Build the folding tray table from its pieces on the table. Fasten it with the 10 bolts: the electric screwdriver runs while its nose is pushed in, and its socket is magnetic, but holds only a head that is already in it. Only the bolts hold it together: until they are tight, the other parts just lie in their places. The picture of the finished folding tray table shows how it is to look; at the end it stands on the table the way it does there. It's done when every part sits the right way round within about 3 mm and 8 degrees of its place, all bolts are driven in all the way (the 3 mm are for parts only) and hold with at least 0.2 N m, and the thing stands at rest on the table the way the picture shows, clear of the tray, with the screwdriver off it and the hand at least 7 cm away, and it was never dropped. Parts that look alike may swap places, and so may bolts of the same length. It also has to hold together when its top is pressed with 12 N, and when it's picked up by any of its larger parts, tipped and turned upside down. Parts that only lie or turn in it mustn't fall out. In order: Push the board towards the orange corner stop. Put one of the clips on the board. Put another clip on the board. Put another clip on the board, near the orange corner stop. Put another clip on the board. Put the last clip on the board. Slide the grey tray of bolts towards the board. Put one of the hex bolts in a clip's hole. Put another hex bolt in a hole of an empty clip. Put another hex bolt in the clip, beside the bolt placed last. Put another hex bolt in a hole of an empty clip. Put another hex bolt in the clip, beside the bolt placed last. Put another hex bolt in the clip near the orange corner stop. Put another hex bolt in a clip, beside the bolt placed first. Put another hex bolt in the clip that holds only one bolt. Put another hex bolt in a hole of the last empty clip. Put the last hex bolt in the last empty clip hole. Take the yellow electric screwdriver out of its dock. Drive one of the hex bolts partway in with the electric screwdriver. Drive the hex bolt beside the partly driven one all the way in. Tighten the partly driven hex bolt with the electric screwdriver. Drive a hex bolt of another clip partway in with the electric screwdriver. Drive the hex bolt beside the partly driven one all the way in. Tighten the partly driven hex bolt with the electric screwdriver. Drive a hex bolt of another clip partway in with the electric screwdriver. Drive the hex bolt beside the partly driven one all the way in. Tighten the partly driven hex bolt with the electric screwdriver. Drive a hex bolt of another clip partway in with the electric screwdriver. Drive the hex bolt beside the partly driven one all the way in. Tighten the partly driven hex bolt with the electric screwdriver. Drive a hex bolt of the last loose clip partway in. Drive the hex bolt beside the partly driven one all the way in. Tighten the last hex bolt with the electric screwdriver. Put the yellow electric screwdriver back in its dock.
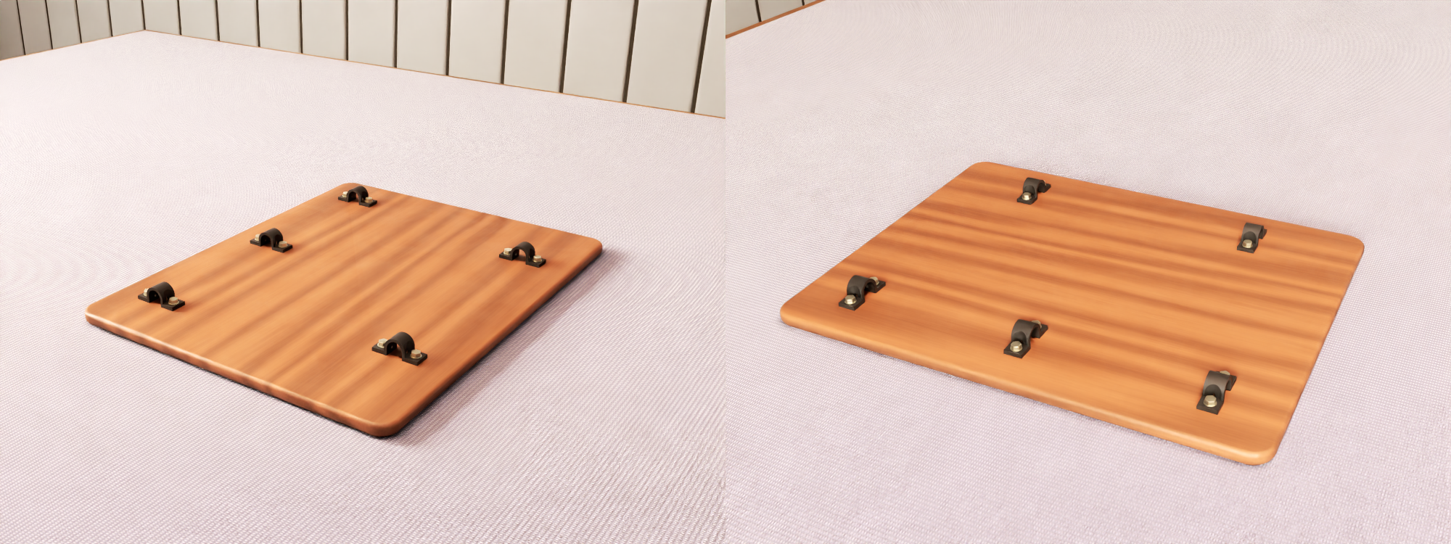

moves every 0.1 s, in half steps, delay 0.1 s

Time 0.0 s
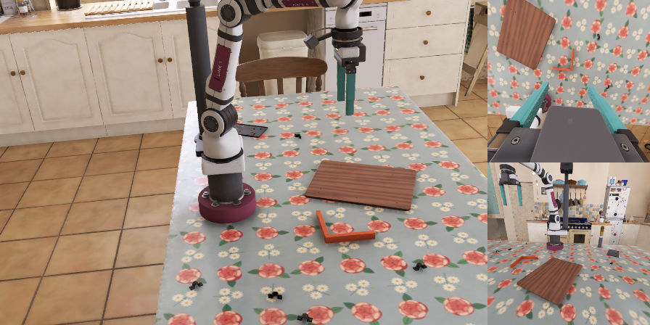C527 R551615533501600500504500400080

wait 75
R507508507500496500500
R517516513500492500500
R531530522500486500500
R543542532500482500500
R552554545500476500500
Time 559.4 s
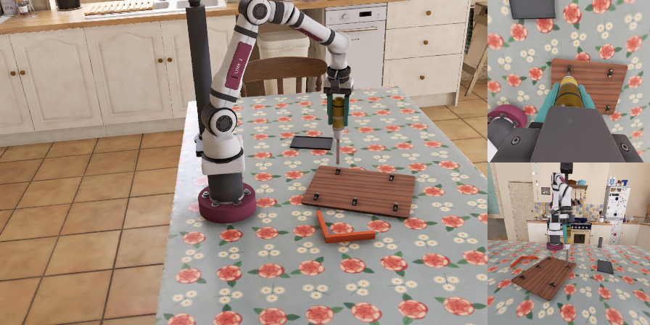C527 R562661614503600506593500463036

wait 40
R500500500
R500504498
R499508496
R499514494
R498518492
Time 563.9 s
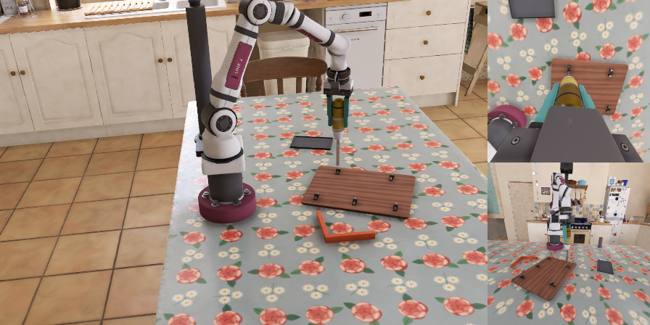C527 R562662614503600507593500463036

R499518494
R499512496
hold
hold
hold
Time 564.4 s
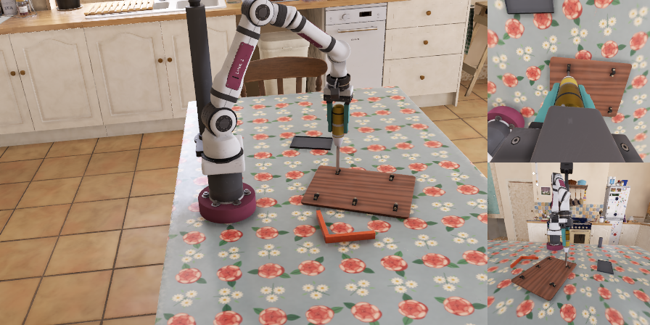C527 R561666612503600506593500463036

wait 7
R500500500
hold
hold
R500498502
R500500502
hold
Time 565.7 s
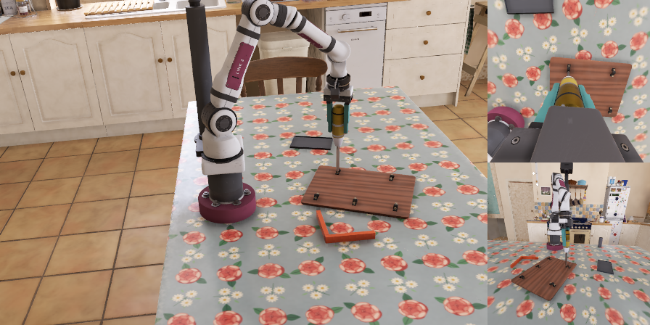C527 R561667613503600506593500463036

hold
hold
R500500500
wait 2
R500500500
hold
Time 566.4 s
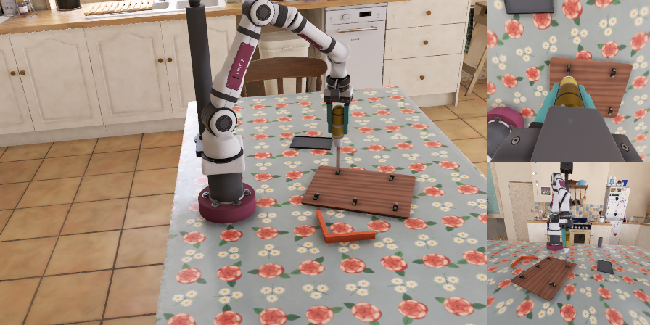C527 R561667613503600506593500463036

hold
hold
R500500502
hold
hold
hold
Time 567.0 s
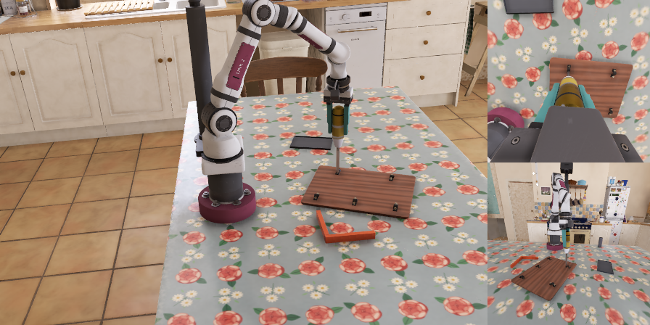C527 R561668613503600506593500463036

R500500500
hold
hold
R500500500
hold
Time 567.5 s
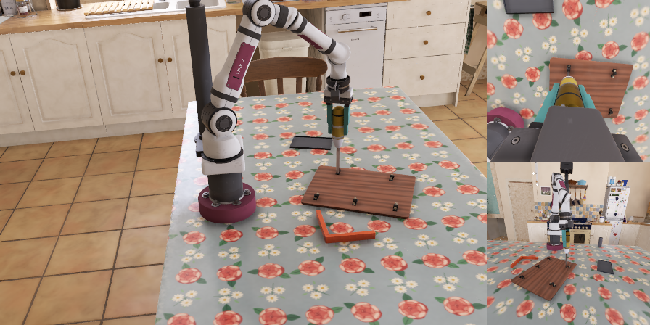C527 R562668613503600506593500463036

hold
hold
hold
hold
hold
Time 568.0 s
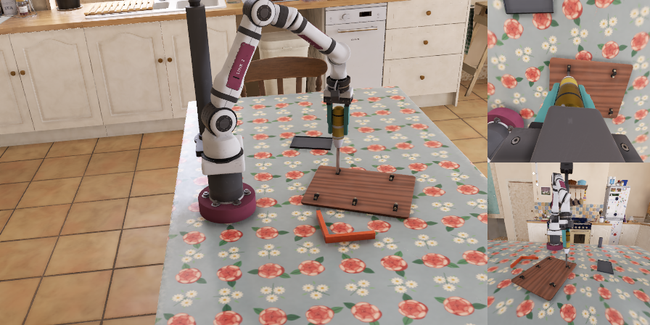C527 R562668613503600506593500463036

hold
hold
hold
hold
hold
hold
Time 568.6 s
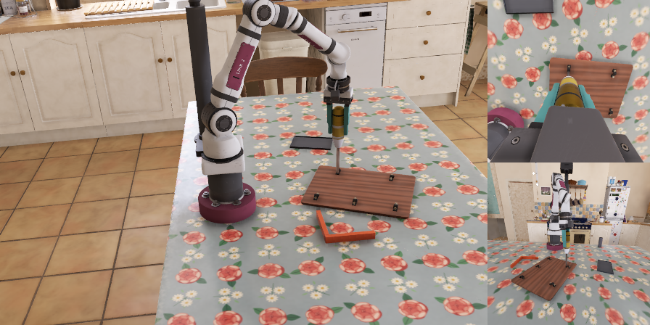C527 R562668613503600506593500463036

hold
hold
hold
hold
hold
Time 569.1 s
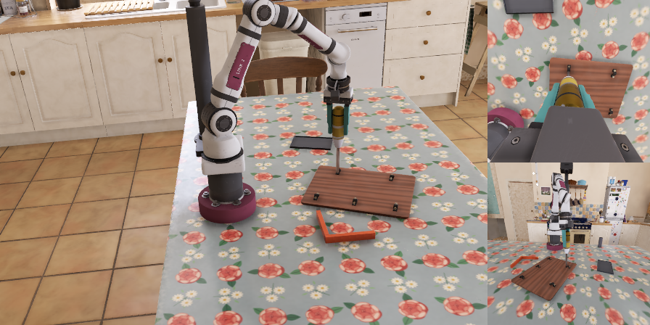C527 R562668613503600506593500463036

hold
hold
hold
hold
hold
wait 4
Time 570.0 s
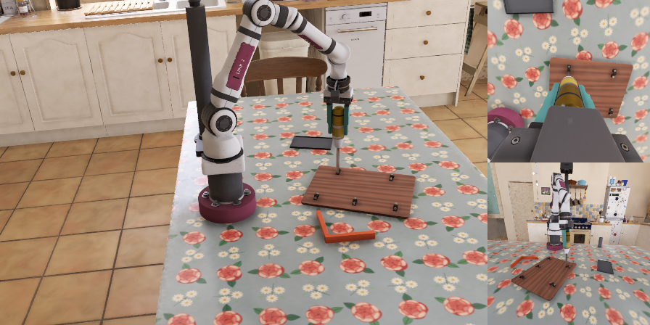C527 R562668613503600506593500463036

hold
hold
hold
hold
hold
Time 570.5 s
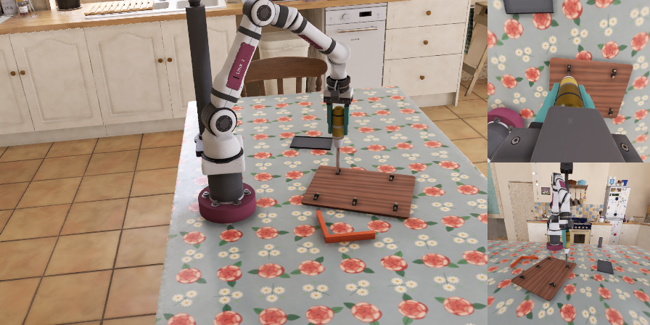C527 R562668613503600506593500463036

hold
hold
hold
hold
hold
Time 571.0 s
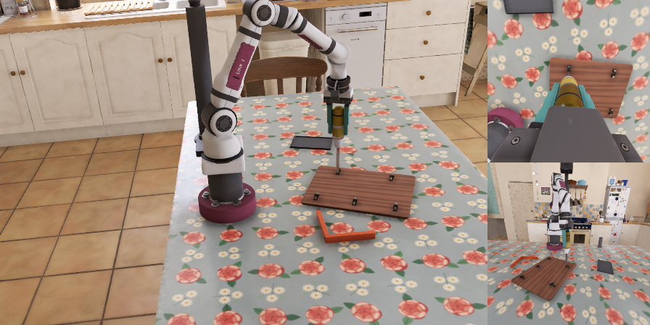C527 R562668613503600506593500463036

hold
hold
hold
hold
hold
hold
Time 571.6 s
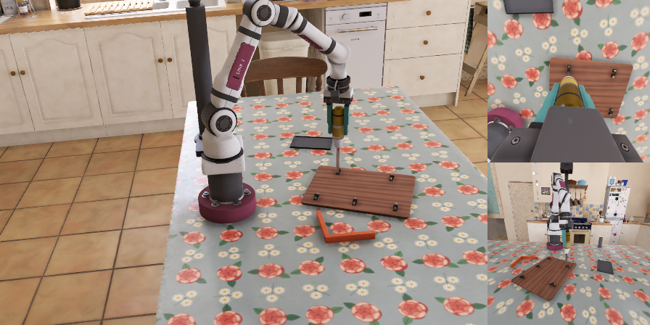C527 R562668613503600506593500463036

hold
hold
hold
hold
hold
hold
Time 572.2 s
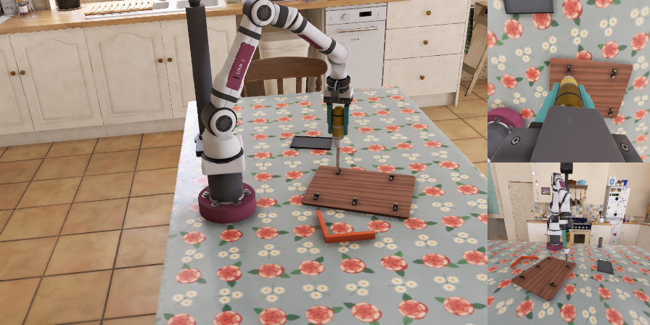C527 R562668613503600506593500463036

hold
hold
hold
R498500500
R498500498
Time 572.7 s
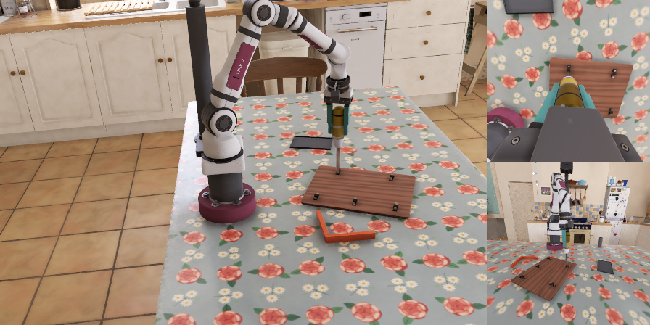C527 R561668613503600506593500463036

hold
hold
hold
hold
hold
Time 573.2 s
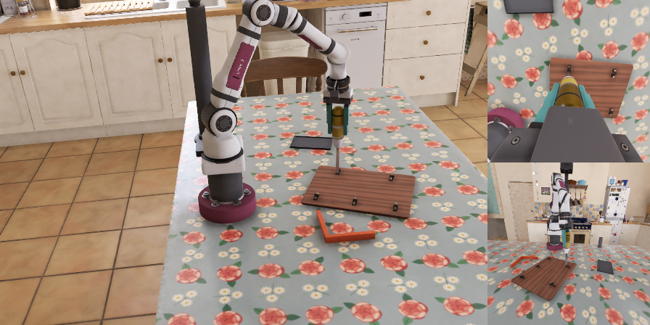C527 R561668613503600507593500463036

hold
hold
hold
hold
hold
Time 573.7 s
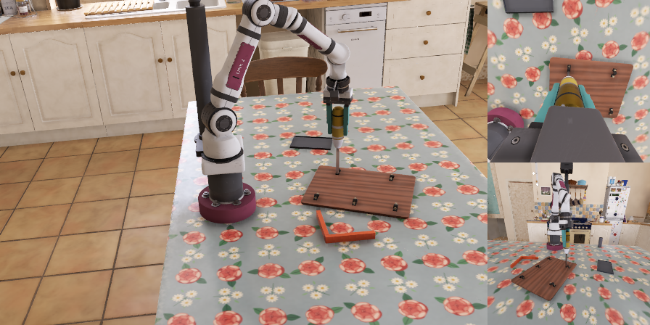C527 R561668613503600506593499463036

hold
hold
hold
hold
R500500500
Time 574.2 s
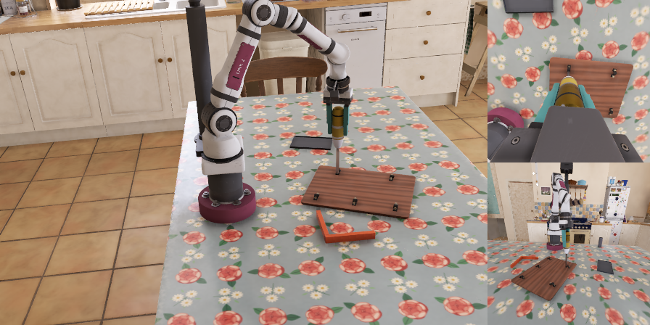C527 R561668613503600506593499463036

R500502500
R500506500
R500508500
R500508500
hold
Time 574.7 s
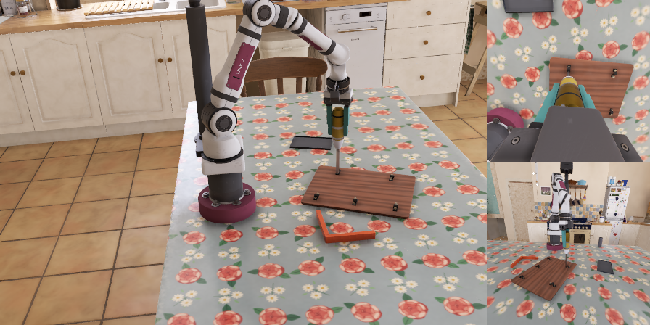C527 R561669613503600506593500463036

hold
hold
hold
hold
hold
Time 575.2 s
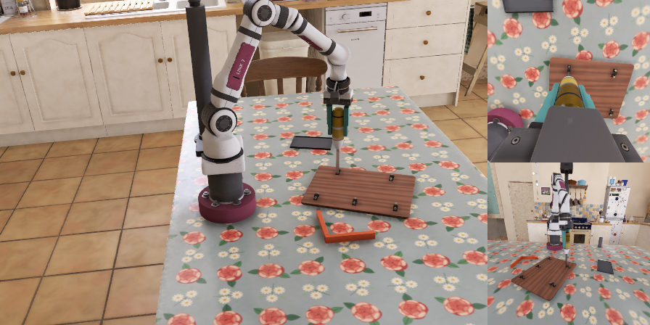C527 R561669613503600506593500463036

hold
hold
hold
hold
hold
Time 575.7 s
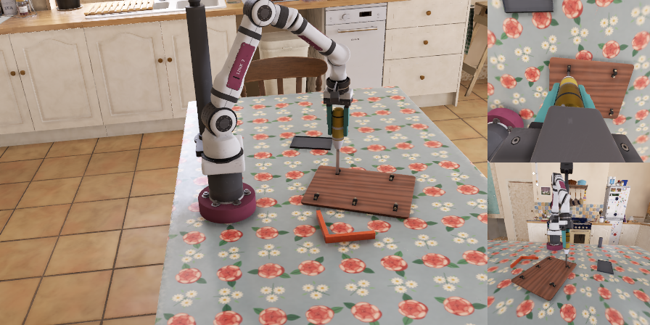C527 R561669613503600506593500463036

R500502500
R500498500
R500498500
hold
R500500500
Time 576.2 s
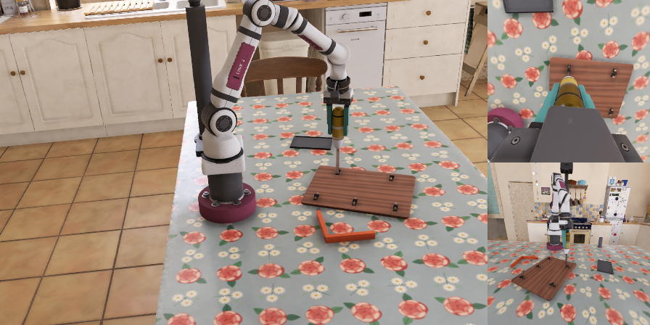C527 R561669613503600506593500463036

hold
hold
hold
hold
hold
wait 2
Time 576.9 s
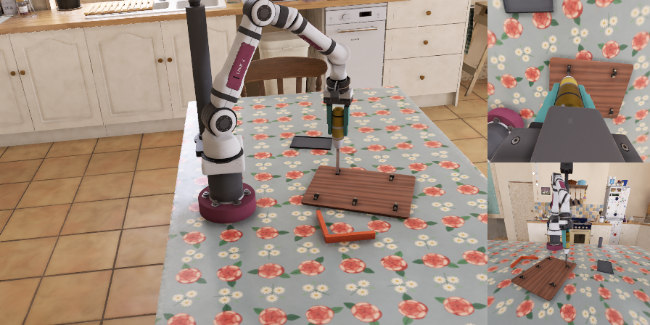C527 R561669613503600506593500463036

hold
hold
hold
hold
hold
hold
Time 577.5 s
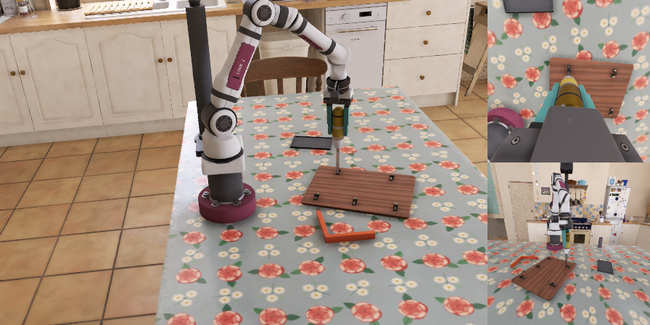C527 R561669613503600506593500463036

hold
hold
hold
hold
hold
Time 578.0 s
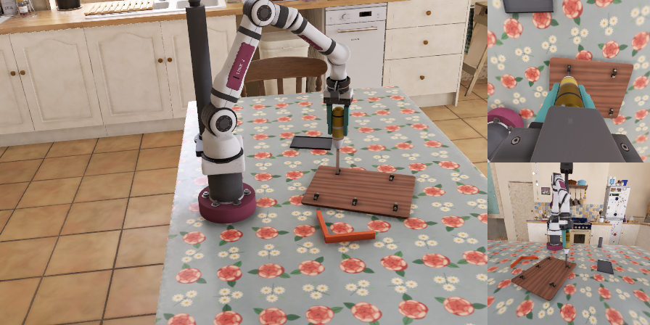C527 R561669613503600506593500463036

hold
hold
hold
hold
hold
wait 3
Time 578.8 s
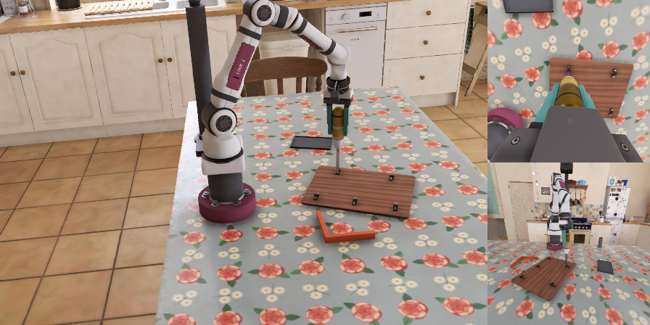C527 R561669613503600506593500463036

hold
hold
hold
hold
hold
hold
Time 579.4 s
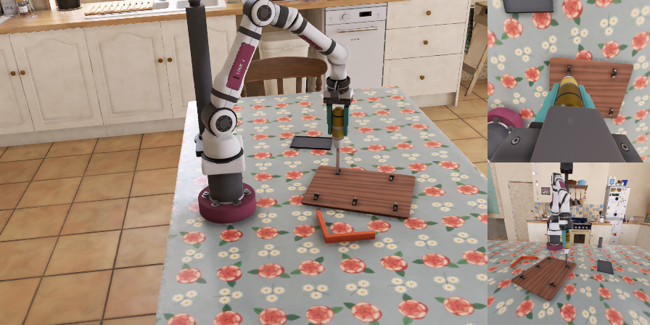C527 R561669613503600506593500463036

hold
hold
hold
hold
hold
hold
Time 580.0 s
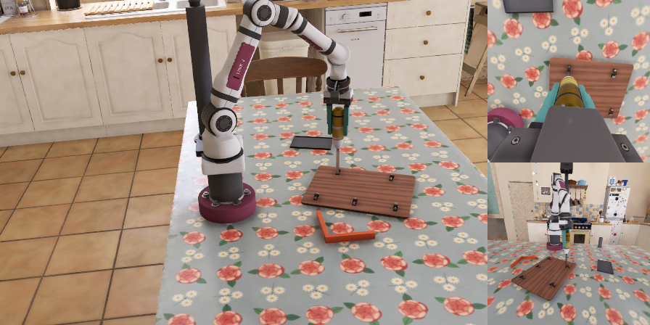C527 R561669613503600506593500463036

hold
hold
hold
hold
hold
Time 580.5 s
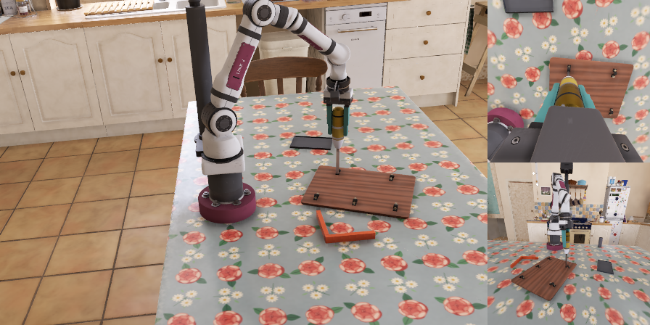C527 R561669613503600506593500463036

hold
R504500499502500502500
R511500496503500504500
R521500494506500509500
R531500492507500515500
R534502489508502517500
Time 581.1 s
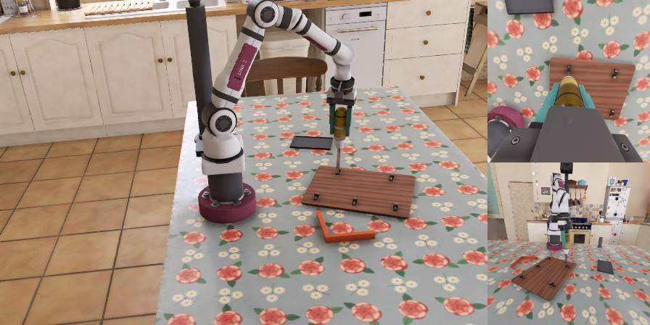C527 R564669612495599510593508463036

R536504488509502516500
R534506487509500516500
R532508487510500518500
R528508488508500517500
R524508489507500515500
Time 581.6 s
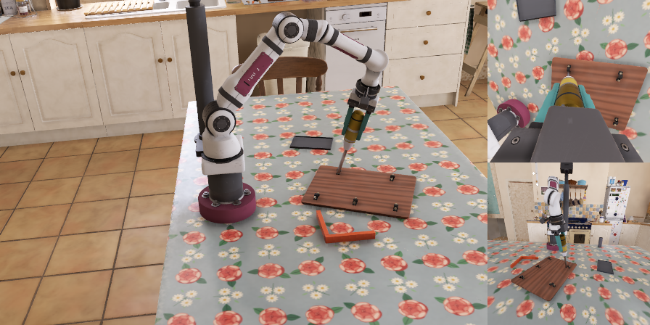C527 R571670609476595518589529465036

R517506492505500513500
R512502498504500509500
R504496499501500506500
R500492498
R496490499
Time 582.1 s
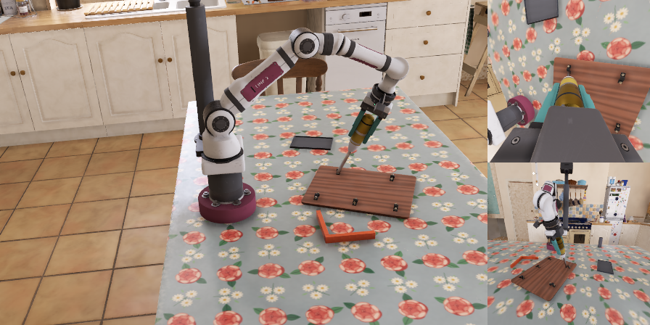C527 R575671608464591522585542467036

R496488501
R497486505497500495500
R494484509495498487500
R487484517492498479500
R480484524486500470500
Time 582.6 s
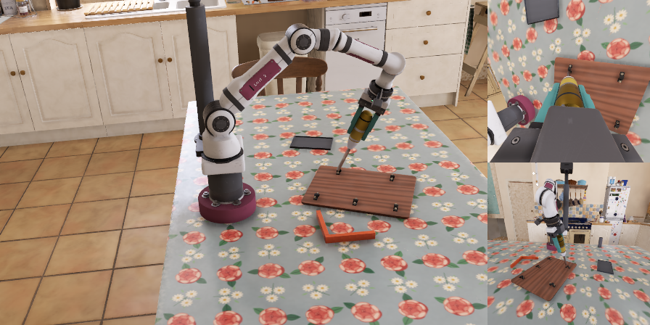C527 R574668608468593520587537466036

R477486529485500464500
R475488528487500464500
R479488525490500469500
R483490518492500479500
R492494510495500487500
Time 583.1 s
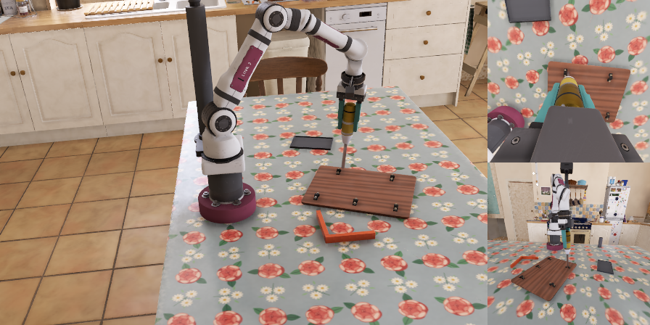C527 R568665616499600508593504463036

hold
hold
hold
hold
hold
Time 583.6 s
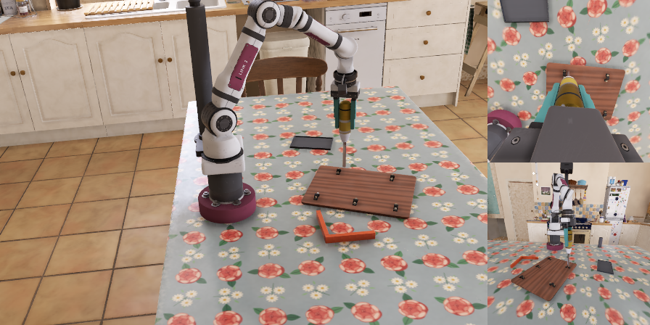C527 R567665616503600507593500463036

hold
hold
hold
hold
hold
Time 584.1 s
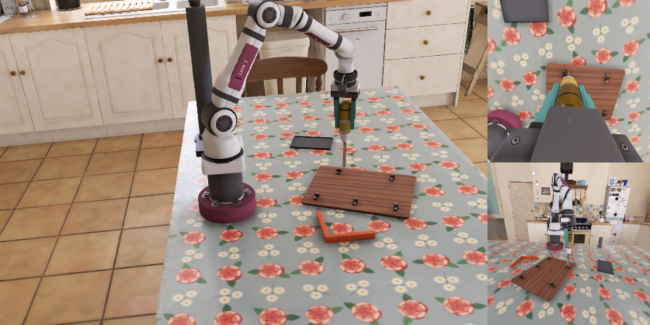C527 R567665616503600507593500463036

hold
hold
R496498501500500498500
R493498504497500496500
R487500509495500495500
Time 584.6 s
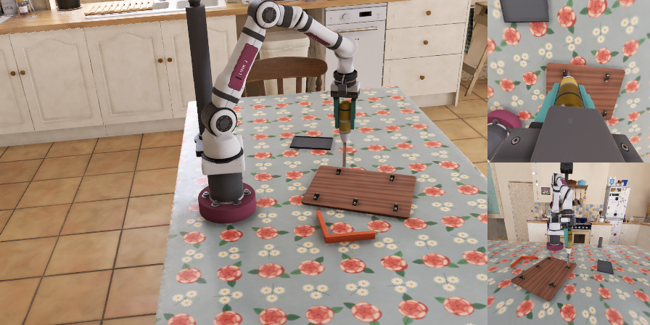C527 R567665617504600506593499463036

R482502512494500493500
R478504513494500489500
R476502513494500489500
R476502513492500489500
R476504513494500489500
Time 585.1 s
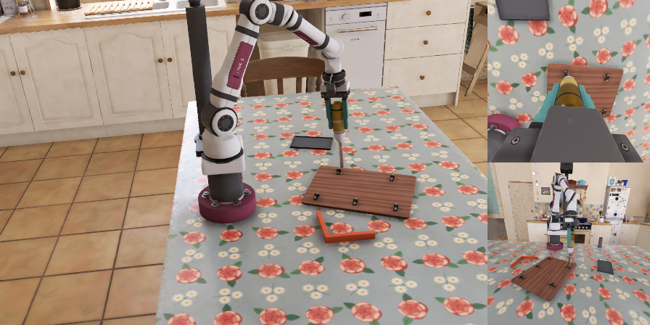C527 R562666619512599501592490463036

R480502512496500493500
R488498511497500496500
R493498506498500498500
hold
R500498500
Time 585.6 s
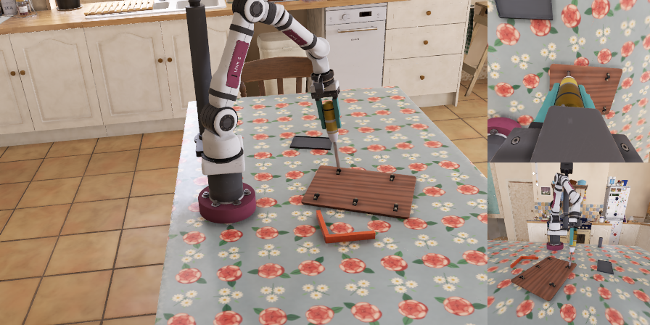C527 R558667622518598497592482464036

hold
hold
R500498500500500498500
hold
hold
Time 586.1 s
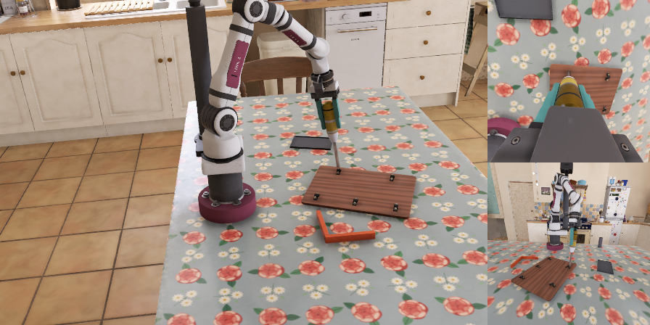C527 R558667622518598497592482464036

hold
hold
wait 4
R502500500
hold
hold
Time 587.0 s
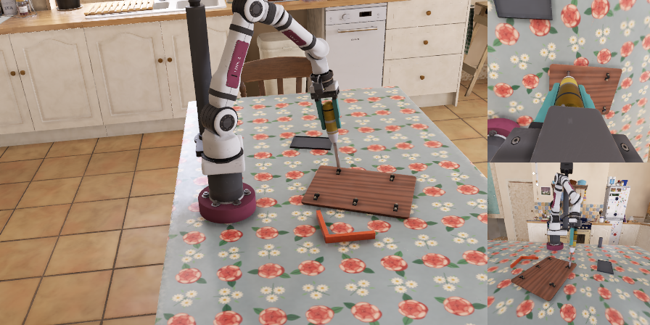C527 R558667622519598497591482464036

R500498498
hold
R500500500
hold
hold
R502498500
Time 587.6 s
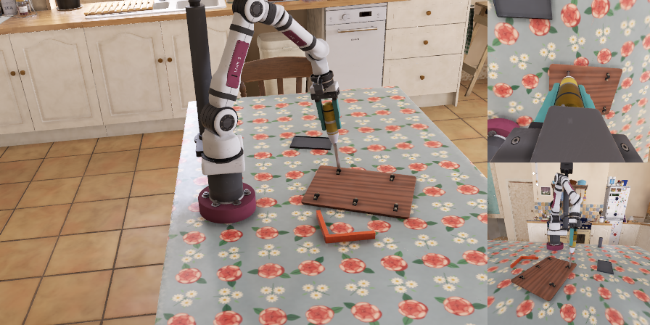C527 R558668622519598497591482464036

hold
hold
R500500500
hold
R500500498
hold
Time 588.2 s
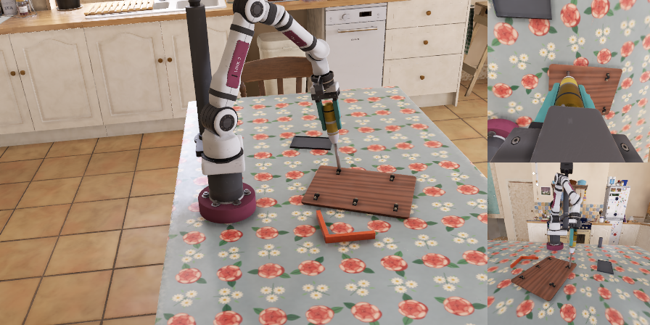C527 R558668622519598497591482464036

hold
hold
R500498500
hold
hold
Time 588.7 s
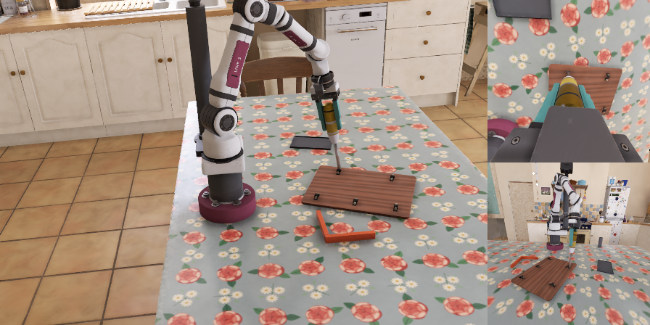C527 R558668622519598497591482464036

R500500500
hold
hold
hold
hold
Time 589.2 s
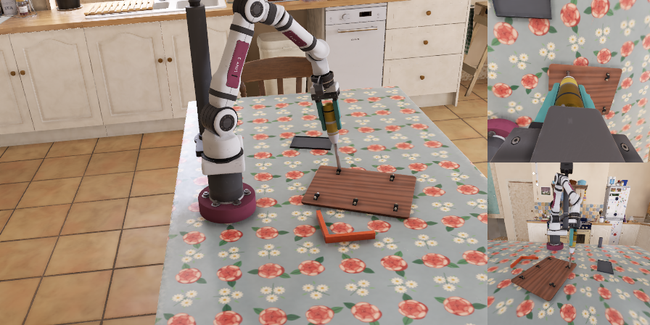C527 R558668622519598497591481464036

hold
hold
hold
hold
hold
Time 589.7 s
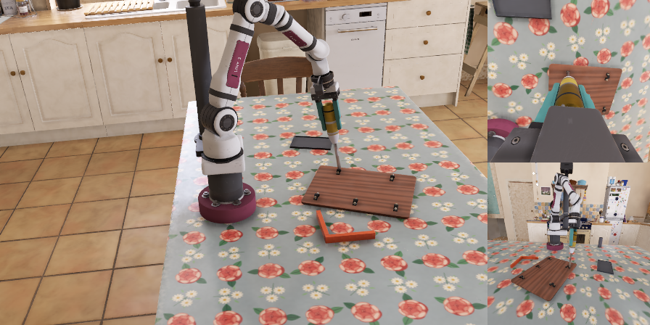C527 R558668622519598497591481464036

R502500500
R504498499500500502500
R505498497
R505498497502500502500
R507498496503500504500
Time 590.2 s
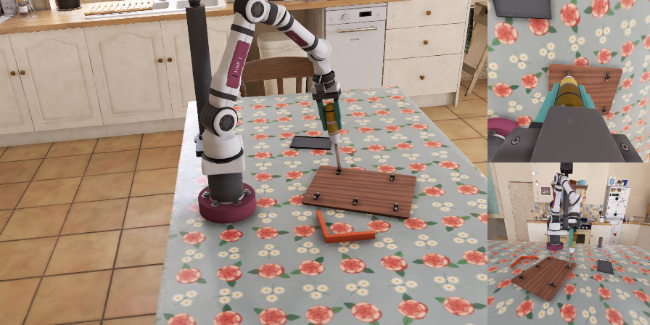C527 R559668621518598497592483464036

R509498494503500505500
R509498494506500507500
R511500494506502507500
R511500494504502507500
R511498494504500507500
